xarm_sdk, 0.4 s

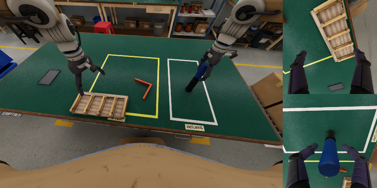R 476 -326 154, 2 1 -100, -98 18 -2, 65, tips 0 -41 146, 0 41 146. L 398 238 170, -1 0 -100, -88 47 1, 126, tips 0 74 146, 0 -74 147. Base. Head 0 57. Camera 98 0 531, 54 0 -84, 0 -100 0
right.set_servo_cartesian([475.8, -325.7, 153.7, -178.9, 0.6, -100.1])
right.set_gripper_position(441)
right.move_thumb(0.0, -41.4, 146.1)
right.move_index(0.0, 40.6, 146.4)
left.set_servo_cartesian([398.4, 238.5, 170.1, 179.6, 0.1, -118.0])
left.set_gripper_position(850)
left.move_thumb(0.0, 74.1, 146.3)
left.move_index(0.0, -74.3, 146.6)
base.move(0.0, 0.0, 0.0)
head.move(0.0, 57.1)

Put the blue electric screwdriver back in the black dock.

right.set_servo_cartesian([474.0, -325.8, 221.7, -179.0, 0.5, -100.1])
right.set_gripper_position(447)
right.move_thumb(0.0, -41.8, 146.1)
right.move_index(0.0, 41.1, 146.4)
left.set_servo_cartesian([398.4, 238.6, 170.0, 179.6, 0.1, -118.0])
left.move_thumb(0.0, 75.1, 146.3)
left.move_index(0.0, -74.2, 146.7)
base.move(0.0, -0.2, 0.0)
